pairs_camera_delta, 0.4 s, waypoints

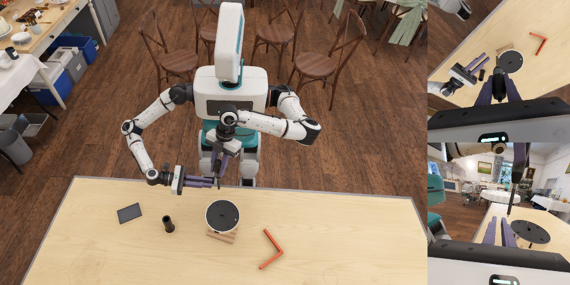R -19 185 1199, 99 11 3, -7 77 -63, 14. L 15 114 1054, -14 80 58, 82 42 -38, 30. Base. Camera 2026, -3 -63 -77

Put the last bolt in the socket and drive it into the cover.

R: position x=+0 y=+0 z=+0 | L: position x=-32 y=+65 z=-21 grip=-30 | base forward=+0 left=+0 turn_left=+0.0
